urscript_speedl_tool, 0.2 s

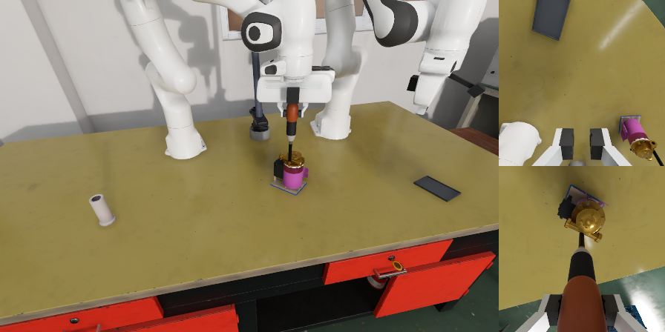R 112 271 666, 1 100 -2, 99 -1 -17, 34. L 483 271 663, 0 100 0, -65 0 -76, 14. Camera 563, -2 56 83, 100 4 0

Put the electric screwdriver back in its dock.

speedl(in_tool([0.000, 0.000, 0.000, 0.00, 0.00, 0.00]), a=5) # right
rq_move(164) # right
speedl(in_tool([0.000, 0.000, 0.000, 0.00, 0.00, 0.00]), a=5) # left
rq_move(210) # left
